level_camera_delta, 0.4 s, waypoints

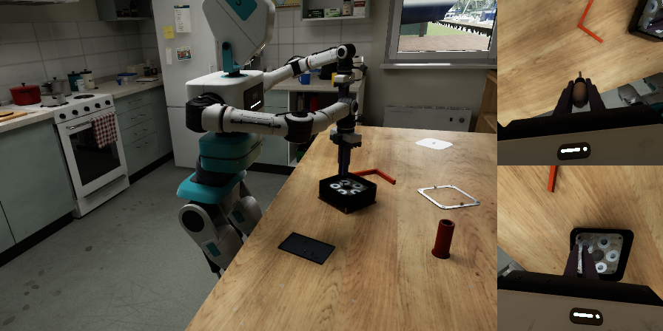R 343 556 1216, 0 100 0, 40 0 -92, 9. L 408 392 1515, 0 100 0, -59 0 -81, 29. Base. Camera 650, -2 39 92, 100 5 0

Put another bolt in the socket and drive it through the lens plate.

R498500502500488500501 L500499500500500500471 B500500500
